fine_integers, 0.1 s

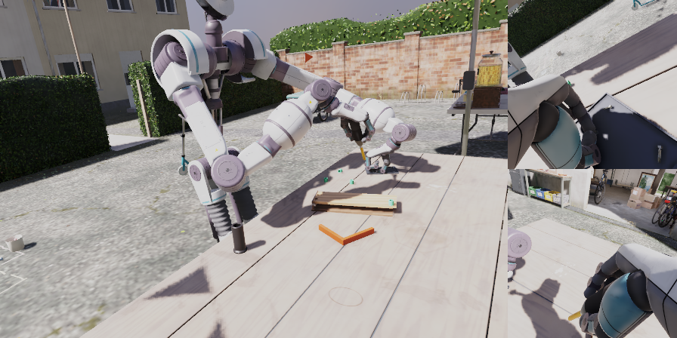R 556 180 1026, -4 37 -93, 98 19 4, 25, tips 24 36 153, 34 80 153, 9 82 153. L 514 508 761, -6 5 -100, 99 14 -5, 0, tips 24 -50 132, 28 -66 135, 9 -55 84. Base. Camera 1056 -1065 1352, -61 73 -31, 78 61 -11
55581,18026,102555,-18055,-21970,-3929,2463,2353,3606,15252,3362,7970,15340,855,8248,15309,51411,50779,76099,-20130,-23111,84,0,2430,-4998,13210,2771,-6639,13459,892,-5456,8364,0,0,0

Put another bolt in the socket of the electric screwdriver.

55580,18005,102665,-18063,-21979,-3917,943,2533,6223,14350,3230,6903,15024,839,6856,14724,51347,50699,76749,-20135,-23086,109,0,2432,-5102,13202,2807,-6454,13354,888,-5446,8330,8,-18,-1
